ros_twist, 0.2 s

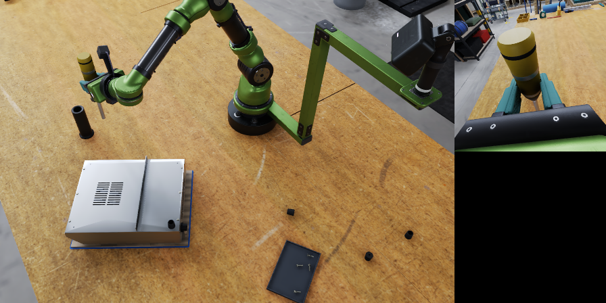R 455 -130 280, 17 -90 -41, -98 -19 0, 36. Camera 634 804 997, -36 -55 -75, -83 56 -1

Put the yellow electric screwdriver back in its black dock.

twist: {linear: {x: 0.088, y: -0.215, z: -0.010}, angular: {x: 0.00, y: 0.00, z: 0.00}}
gripper: {position: 0.000}
